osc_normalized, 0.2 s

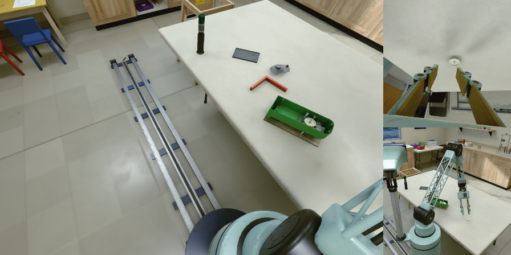R 221 -477 86, -64 -2 -77, 6 -100 -2, 56. Base. Head 2 57. Camera 50 213 664, 55 2 -84, 4 -100 0

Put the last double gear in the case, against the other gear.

[-0.114, -0.102, -0.088, 0.000, 0.000, 0.000, 0.36, 0.000, 0.000, 0.000, 0.000, 0.000]
